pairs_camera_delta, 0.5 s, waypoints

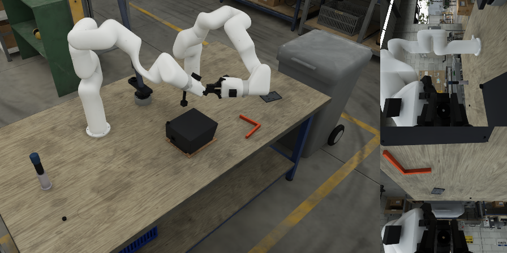R 63 -174 1609, 57 17 80, -66 -49 57, 16. L 105 -188 1634, -100 1 -1, 0 76 65, 16. Camera 1172, 1 -76 -65

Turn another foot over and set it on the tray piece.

R: position x=+0 y=+0 z=-1 rotation rx=-0.1 ry=+0.2 rz=+0.1 grip=-6 | L: position x=+0 y=-1 z=+1 rotation rx=-0.5 ry=-0.1 rz=+0.1 grip=+15
